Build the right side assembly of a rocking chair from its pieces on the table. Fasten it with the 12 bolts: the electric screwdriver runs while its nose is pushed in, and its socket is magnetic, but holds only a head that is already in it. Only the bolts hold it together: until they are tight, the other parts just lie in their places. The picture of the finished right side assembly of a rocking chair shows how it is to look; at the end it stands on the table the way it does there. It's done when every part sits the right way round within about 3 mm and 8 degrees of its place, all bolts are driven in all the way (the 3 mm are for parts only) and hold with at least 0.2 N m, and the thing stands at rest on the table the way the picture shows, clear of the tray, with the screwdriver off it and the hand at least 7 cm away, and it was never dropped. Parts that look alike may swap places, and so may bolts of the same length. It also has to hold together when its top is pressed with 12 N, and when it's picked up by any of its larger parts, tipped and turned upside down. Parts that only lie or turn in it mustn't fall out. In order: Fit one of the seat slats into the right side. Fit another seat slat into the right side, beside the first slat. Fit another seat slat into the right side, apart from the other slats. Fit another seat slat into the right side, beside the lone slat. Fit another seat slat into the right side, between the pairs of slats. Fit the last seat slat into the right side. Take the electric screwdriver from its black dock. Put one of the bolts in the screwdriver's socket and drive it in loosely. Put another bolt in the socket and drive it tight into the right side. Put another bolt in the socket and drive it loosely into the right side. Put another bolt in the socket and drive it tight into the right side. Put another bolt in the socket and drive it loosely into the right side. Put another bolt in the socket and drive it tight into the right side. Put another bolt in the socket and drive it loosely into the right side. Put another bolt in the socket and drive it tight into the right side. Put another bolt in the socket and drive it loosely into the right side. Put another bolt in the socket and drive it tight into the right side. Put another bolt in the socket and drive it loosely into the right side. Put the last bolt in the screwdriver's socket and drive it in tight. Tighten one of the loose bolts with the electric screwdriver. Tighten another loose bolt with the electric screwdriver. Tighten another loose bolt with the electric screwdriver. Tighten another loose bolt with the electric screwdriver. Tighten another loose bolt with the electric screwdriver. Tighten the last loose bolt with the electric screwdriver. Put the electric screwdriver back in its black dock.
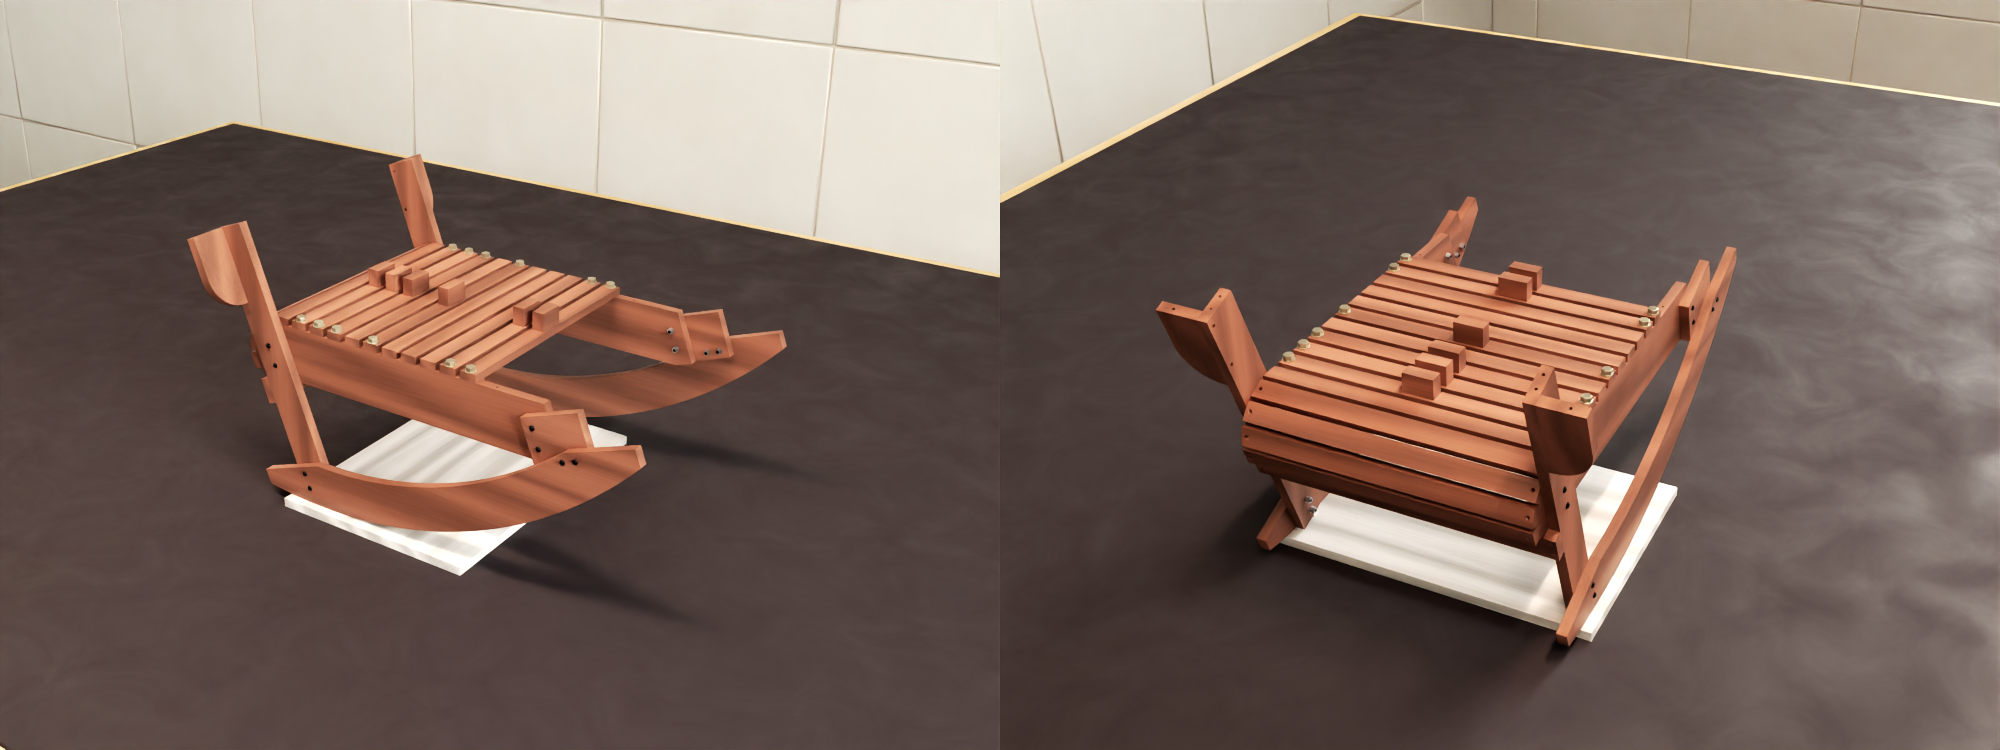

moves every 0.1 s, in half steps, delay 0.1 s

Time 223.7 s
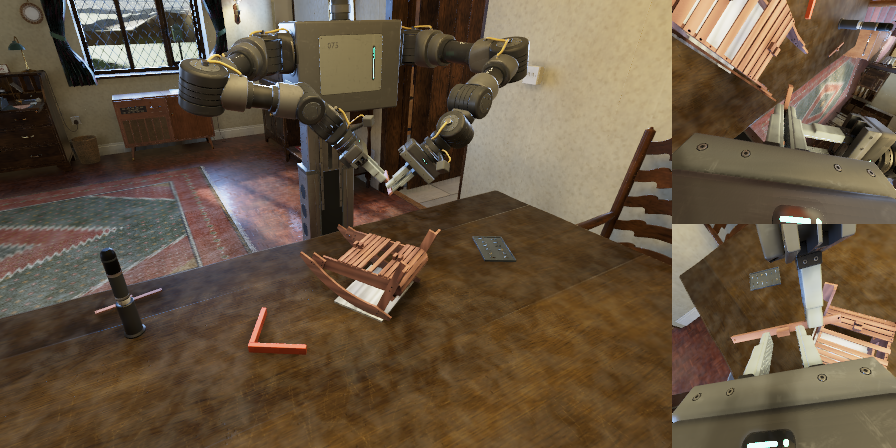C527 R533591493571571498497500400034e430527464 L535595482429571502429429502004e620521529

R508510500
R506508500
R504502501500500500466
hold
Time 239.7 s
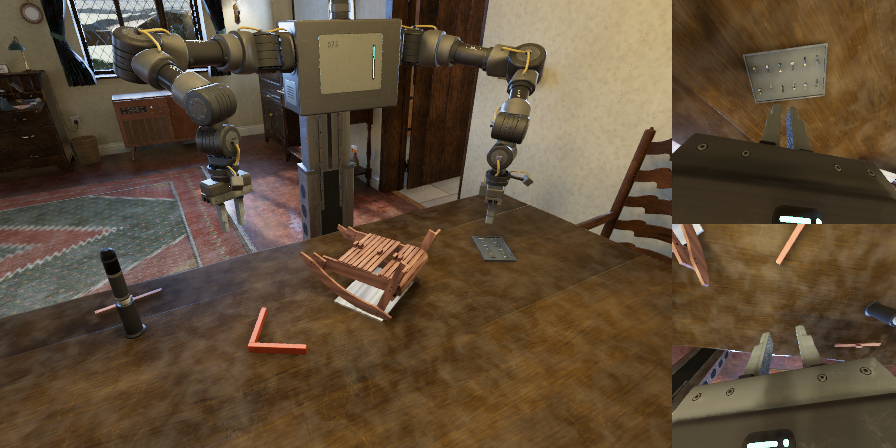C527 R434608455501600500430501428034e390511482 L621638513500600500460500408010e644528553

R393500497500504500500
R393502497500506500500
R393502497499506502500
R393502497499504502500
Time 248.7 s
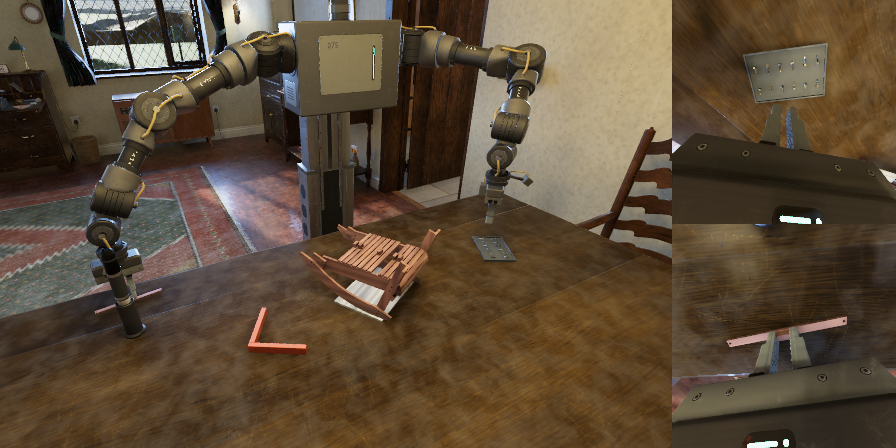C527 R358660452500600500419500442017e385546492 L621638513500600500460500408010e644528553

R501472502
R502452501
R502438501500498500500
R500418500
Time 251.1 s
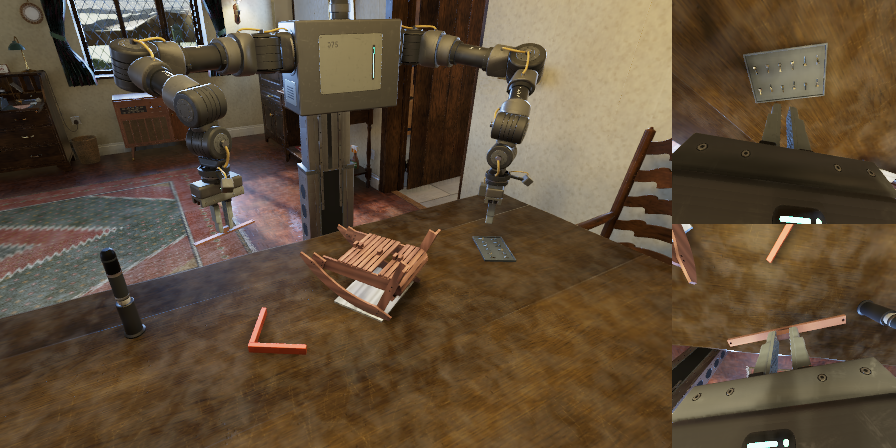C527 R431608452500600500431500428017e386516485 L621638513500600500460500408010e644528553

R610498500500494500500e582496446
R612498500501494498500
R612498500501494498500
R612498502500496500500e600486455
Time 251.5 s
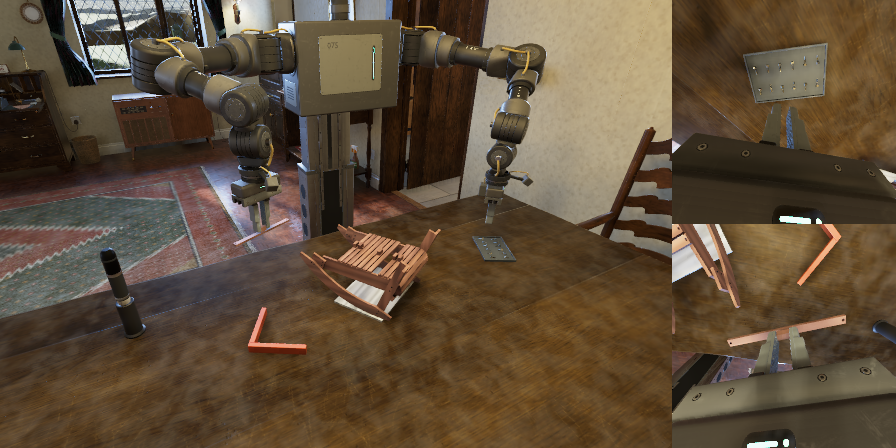C527 R457608452500600500434500425017e403516473 L621638513500600500460500408010e644528553

R613500503500496500500e607480459
R612500502498494499500
R609502506500494500500
R609496504
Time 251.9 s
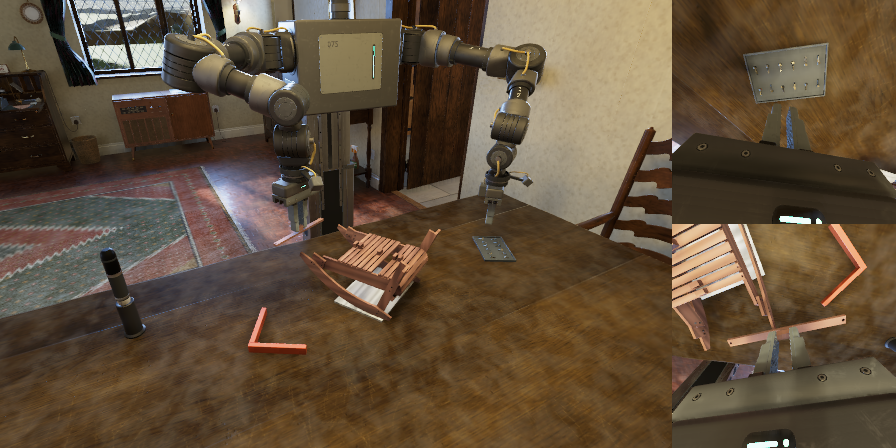C527 R480608453500600500437500422017e424514465 L621638513500600500460500408010e644528553

R609500504500496500500
R610500502498494499500
R612500502499494498500e606500499
R610500500501496498500
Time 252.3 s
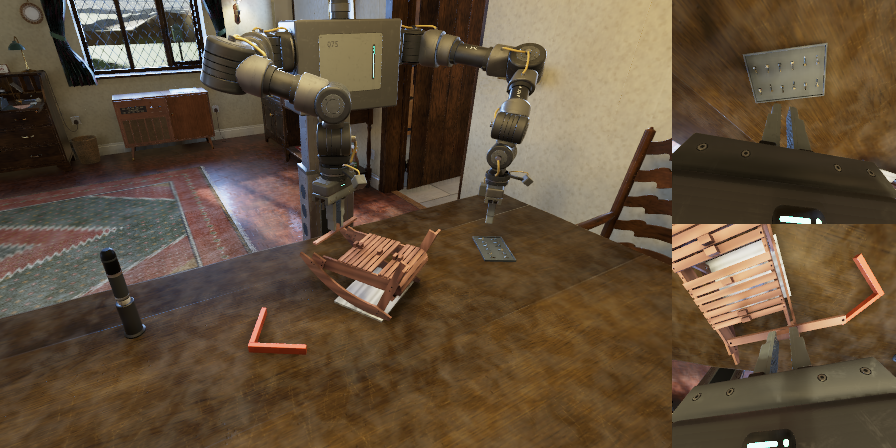C527 R503608453500600500440500420017e445515462 L621638513500600500460500408010e644528553

R606502499500496500500
R606510501498496499500
R605510503498494499500
R579526501498494499500
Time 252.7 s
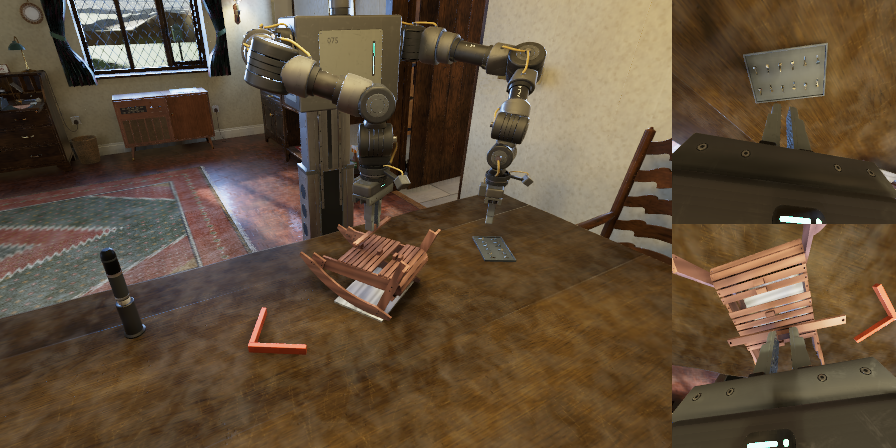C527 R525609453500600500442500418017e468516464 L621638513500600500460500408010e643527553

R546546500
R515562498498498499500
R501564498
R496554499
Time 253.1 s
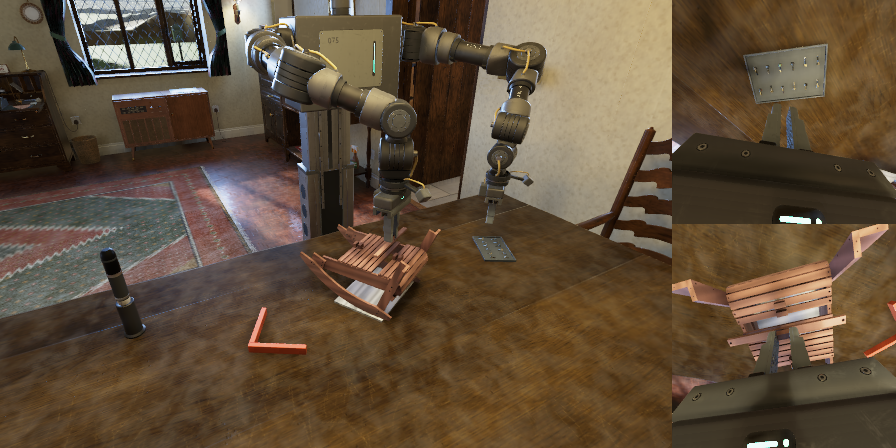C527 R534619453500600500444500417017e481522468 L621638513500600500460500408010e643527553

R498540499501500498500
R501522498
hold
hold
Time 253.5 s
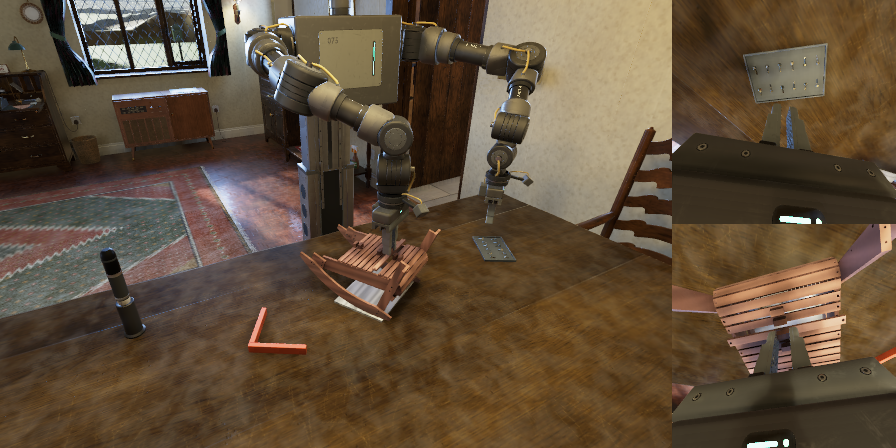C527 R534626453500600500444500417017e482528469 L621638513500600500460500408010e643527553

hold
hold
hold
hold
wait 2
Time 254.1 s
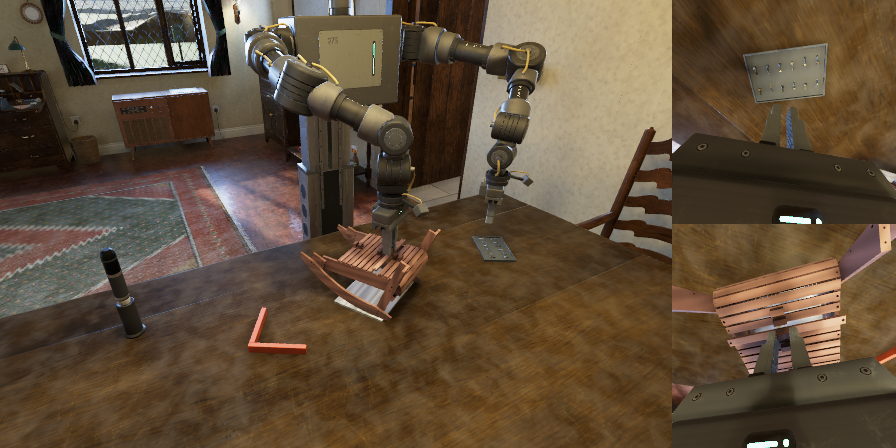C527 R534626453500600500444500417017e482528469 L621638513500600500460500408010e643527553

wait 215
R499502502 L501504502500498500500
R499506502 L509514507500492500500
R501508502 L518530511500484500500
R502510501 L529550514500474500500
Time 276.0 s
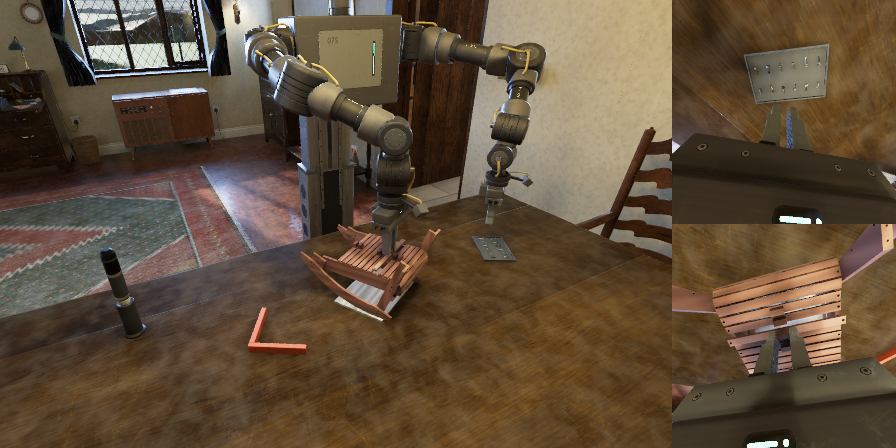C527 R534626453501600500444500417017e482529469 L621638513500600500461500408010e643528553

R502510501 L536564520500466500500
R500508500 L535568522500466500500
R500506500 L529558521500472500500
R499506502 L517544513500484500500
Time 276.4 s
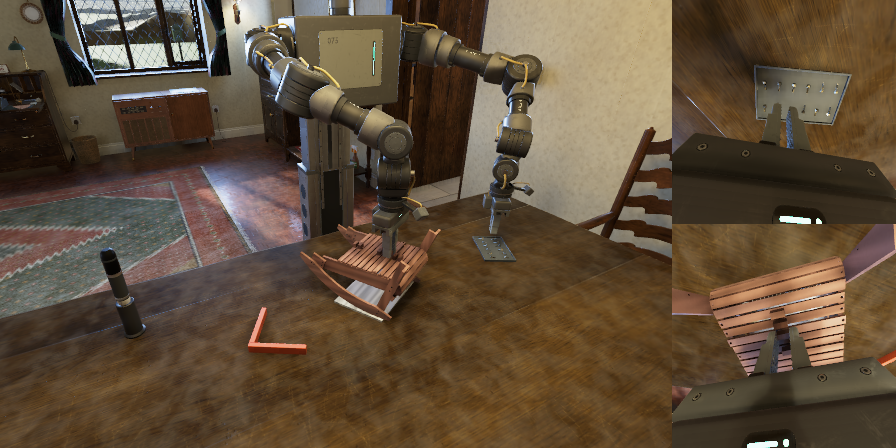C527 R534628453500600500444500417017e483530470 L627649517500600500479500402010e644537557

R499506502 L507528506
L500514500
R498502499500500500515
R498502499500500500510
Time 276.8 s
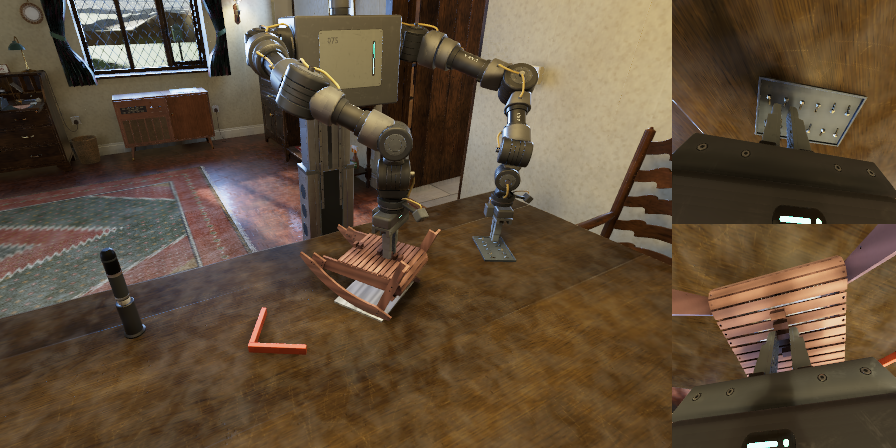C527 R534629453500600500444500417017e483531470 L630658519500600501489501401010e642542558

hold
hold
hold
hold
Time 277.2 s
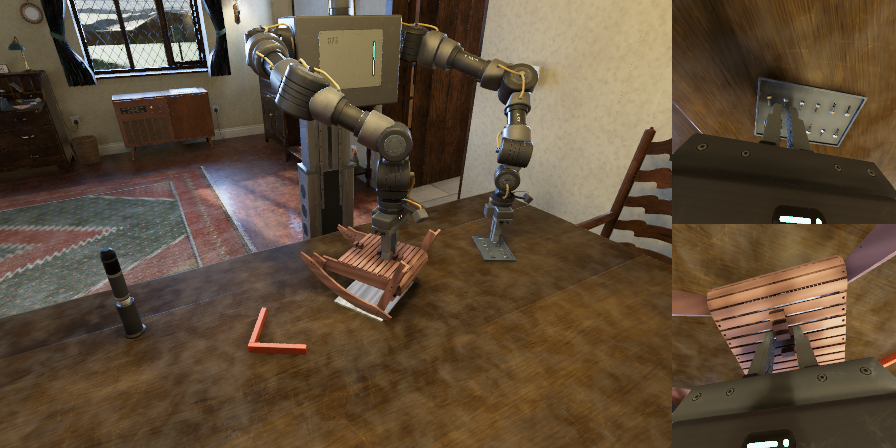C527 R534630453500600500444500417027e483531470 L630658519500600501489501401010e642542558

R498496499500500500540
R488484497500498500540
R471472494500498500540
R444462486500496500529
R422462482500494500500
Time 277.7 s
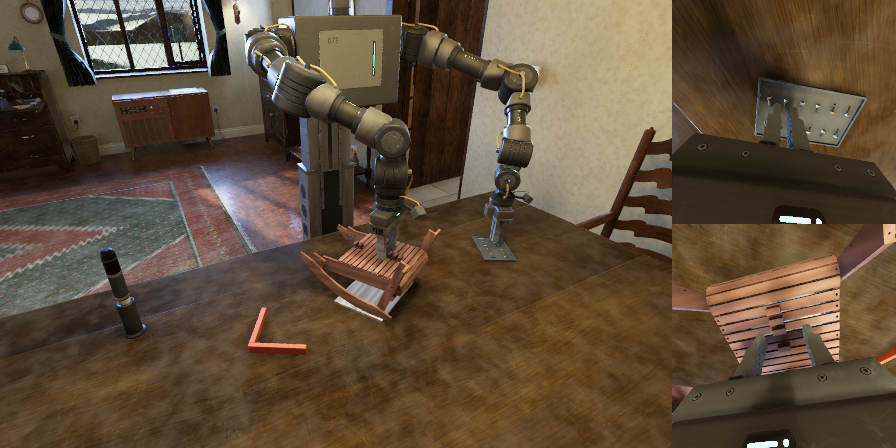C527 R531627452500600500445500416058e479529468 L630658519500600501489501401010e643542558

R405470477500494500500
R401480476502494501500
R401484476502492501500
R400482478502492501500
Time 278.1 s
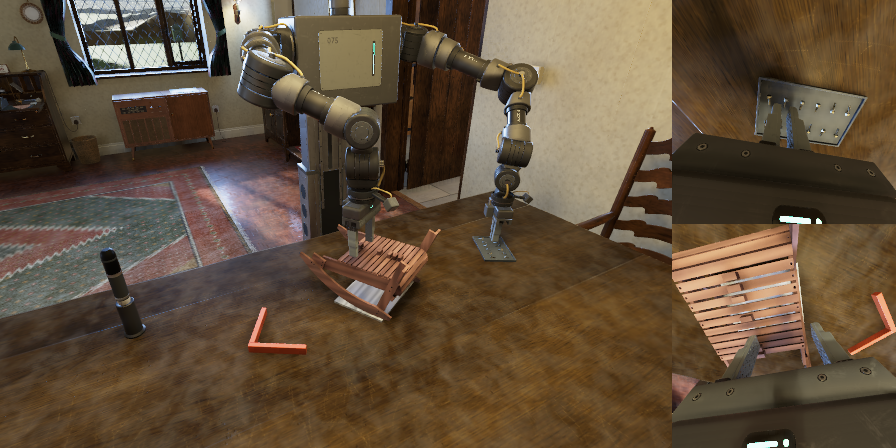C527 R513620448501600499449500414072e461523463 L630658519500600501489501401010e642542558

R400478478500494500500
R399478476500494500500
R397478475500492500500
R395478475501492502500
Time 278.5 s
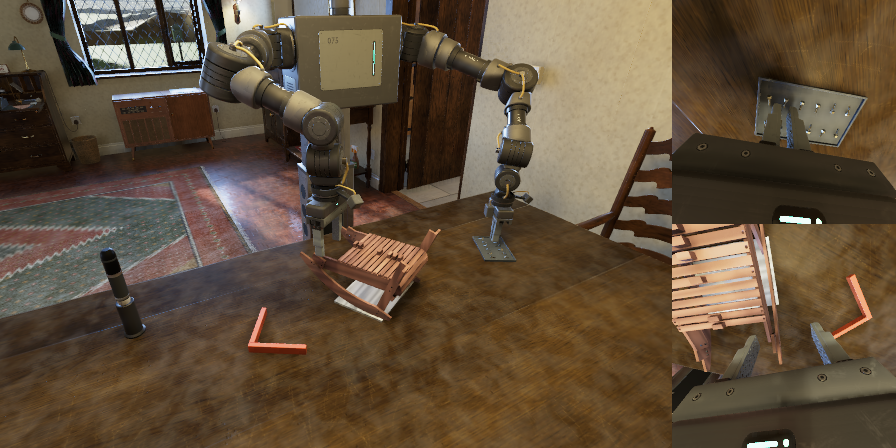C527 R493616443501600500453500412072e442519462 L630658519500600501489501401010e642542558

R397482475501494502500e420474513
R397484475500494500500 Le501496498
R398484478500492500500
R399478476500492500500
